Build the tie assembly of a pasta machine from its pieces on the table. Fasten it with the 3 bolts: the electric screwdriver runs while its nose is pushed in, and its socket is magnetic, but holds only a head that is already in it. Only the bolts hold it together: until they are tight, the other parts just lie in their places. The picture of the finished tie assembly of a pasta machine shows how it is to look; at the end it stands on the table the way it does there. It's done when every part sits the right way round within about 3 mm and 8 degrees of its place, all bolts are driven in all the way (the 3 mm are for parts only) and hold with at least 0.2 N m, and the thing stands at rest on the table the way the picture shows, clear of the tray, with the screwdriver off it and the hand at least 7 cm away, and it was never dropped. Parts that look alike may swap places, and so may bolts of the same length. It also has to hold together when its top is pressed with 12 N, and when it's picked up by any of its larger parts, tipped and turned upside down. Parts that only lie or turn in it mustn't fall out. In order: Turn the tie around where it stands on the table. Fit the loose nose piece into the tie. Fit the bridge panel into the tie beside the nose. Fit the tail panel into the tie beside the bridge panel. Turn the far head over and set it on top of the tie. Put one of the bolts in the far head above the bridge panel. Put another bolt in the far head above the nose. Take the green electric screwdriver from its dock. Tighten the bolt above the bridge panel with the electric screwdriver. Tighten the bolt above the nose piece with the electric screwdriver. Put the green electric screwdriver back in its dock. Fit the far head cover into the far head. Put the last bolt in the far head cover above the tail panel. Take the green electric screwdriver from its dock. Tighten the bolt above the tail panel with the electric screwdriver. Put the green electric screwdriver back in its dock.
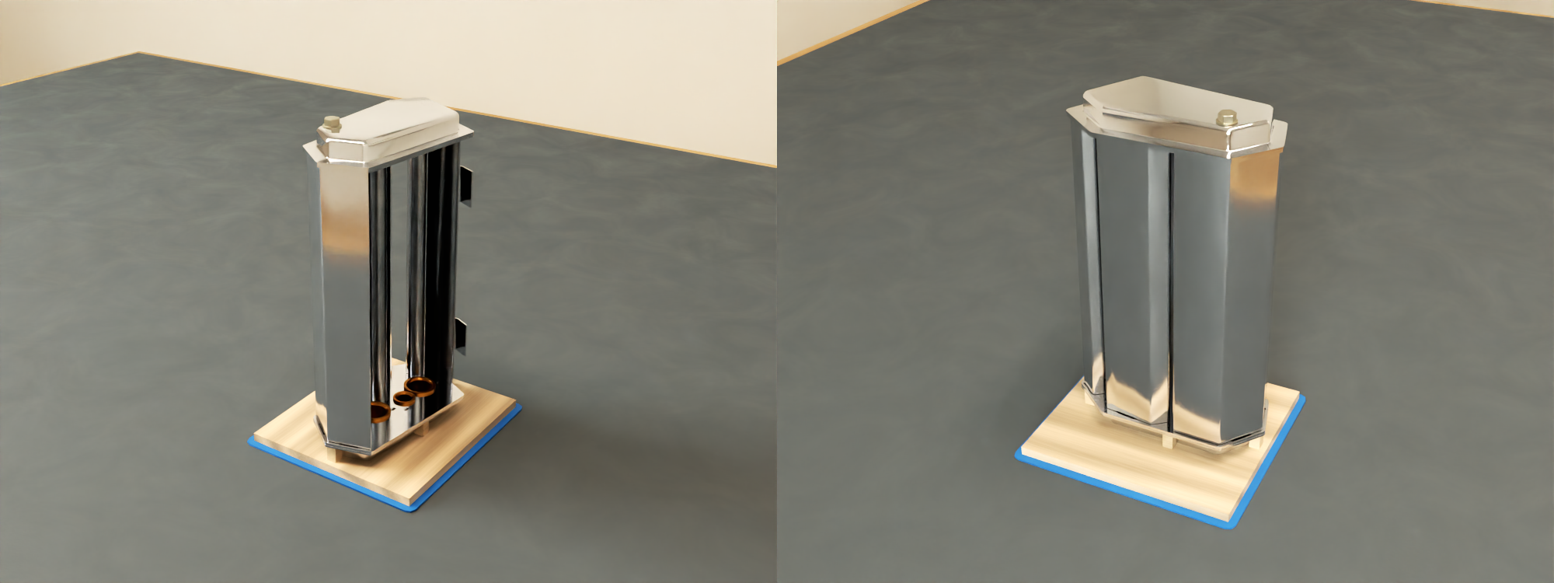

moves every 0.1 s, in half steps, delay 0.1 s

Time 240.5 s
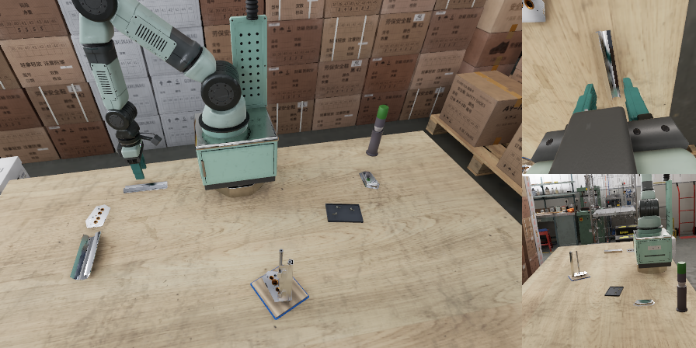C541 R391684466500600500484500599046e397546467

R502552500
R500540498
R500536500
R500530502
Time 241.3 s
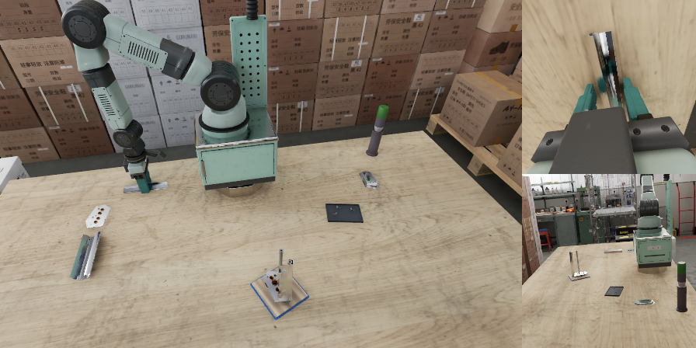C541 R391698466500600500484500599046e388558468

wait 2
R500502500
hold
R500502500
R500502500
hold
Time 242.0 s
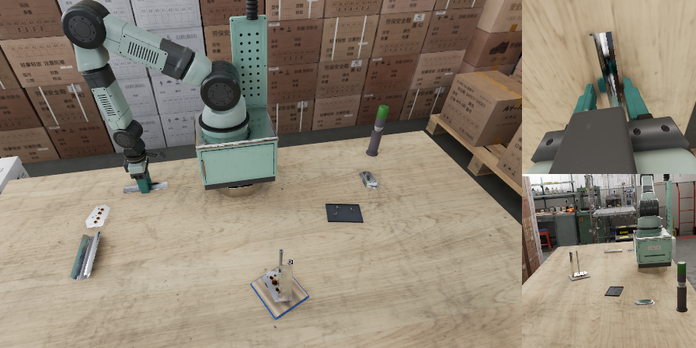C541 R391698466500600500484500599046e388558468

R500502502
hold
R500502500
hold
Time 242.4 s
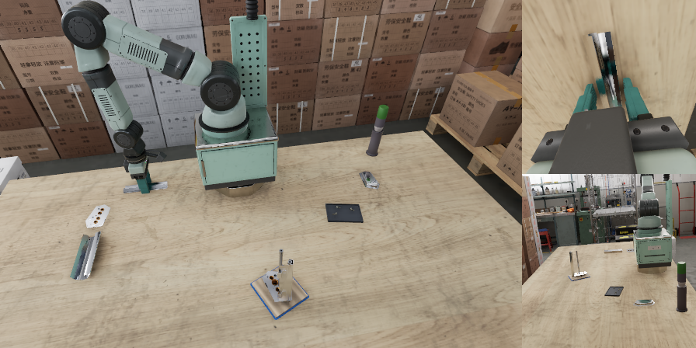C541 R391699466500600500484500599046e388559468

R500504500
hold
R500504500
R500506498
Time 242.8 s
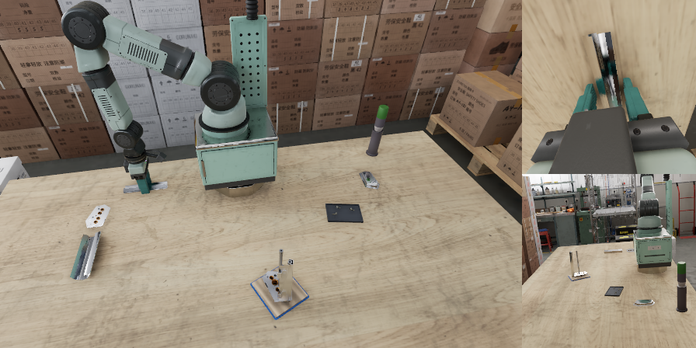C541 R391699466500600500484500599045e388559468

R500500500
hold
hold
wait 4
R500500500500502500495
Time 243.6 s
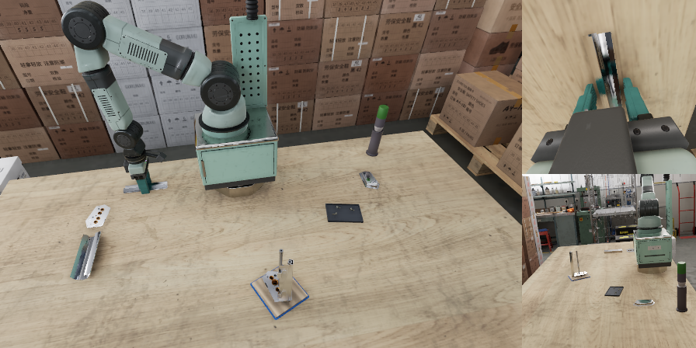C541 R391699466500600500484500599046e388559468

hold
hold
R500500498500500500495
hold
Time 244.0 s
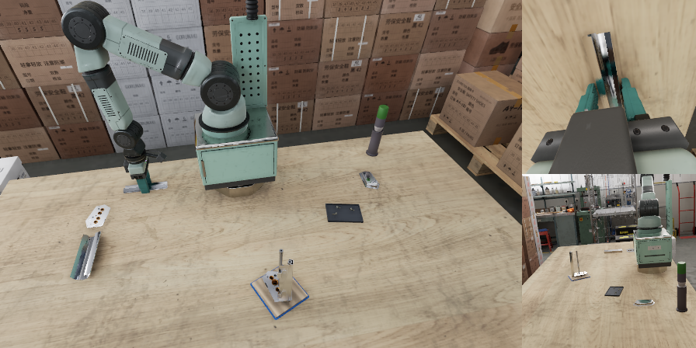C541 R391699466500600500485500599035e388559468

R500500500500500500495
hold
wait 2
R500500500500500500495
hold
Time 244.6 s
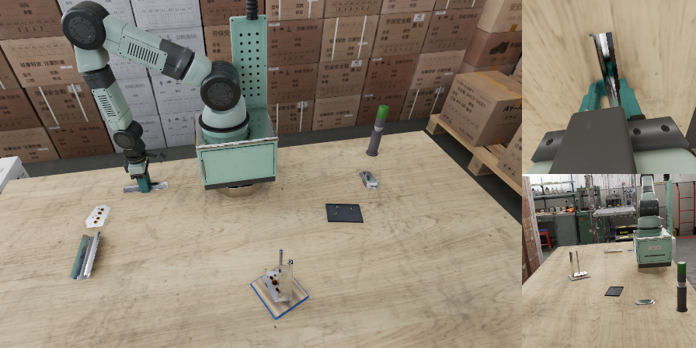C541 R391699466500600500485500599033e388559468

hold
R500500500500500498500
R500500500503500491500
R500500500502500489500
R500502500500500500500
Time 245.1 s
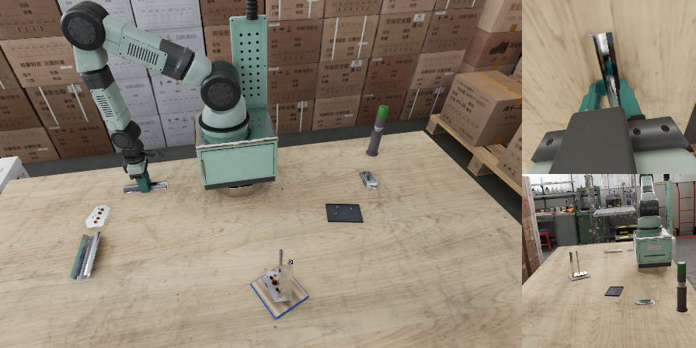C541 R391699466504600501485500599033e388559467

R500502500498500512500
R500502500497500517500
R500502500498500512500
R500502500500500500500
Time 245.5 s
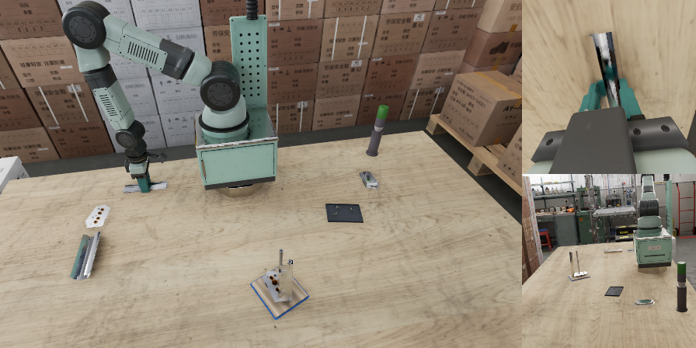C541 R391699466495600499485500599033e387559470

R502502500502500489500
hold
hold
hold
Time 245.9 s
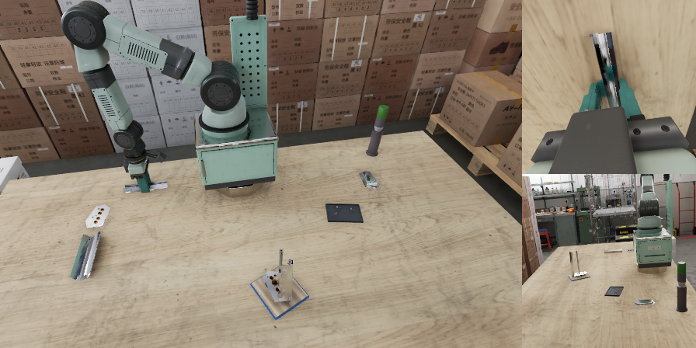C541 R391699466499600500485500599033e388559468

R500502500500500498505
hold
hold
hold
hold
